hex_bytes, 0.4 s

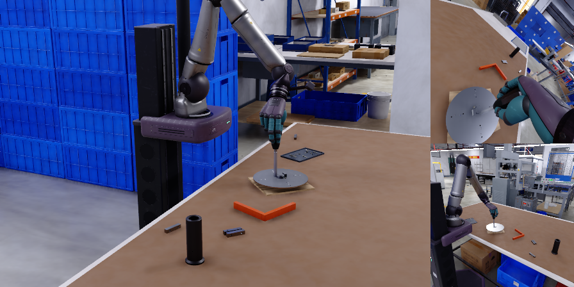R 196 528 1801, -1 100 -9, -37 -9 -93, 19, tips 15 31 124, 23 63 124, 7 67 124, -10 43 56, -22 42 51. Base. Camera 682, 0 29 96, 100 1 0

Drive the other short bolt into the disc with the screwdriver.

7FD809811800800800F4280E7FF7F7800800800800800800800800800800800800800800800
